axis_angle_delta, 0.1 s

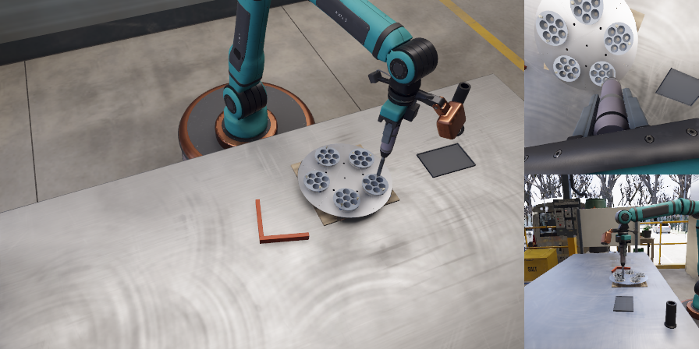R 574 403 211, 2 0 -100, -81 59 -2, 32. Base. Camera 1384 88 1046, -63 -1 -78, -2 100 0

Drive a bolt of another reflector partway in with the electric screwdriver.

position: -0.1 -0.3 0.1; rotation: 0.54 0.84 -0.04 0.6; gripper: 0.1
base: 0.0 0.0 0.0
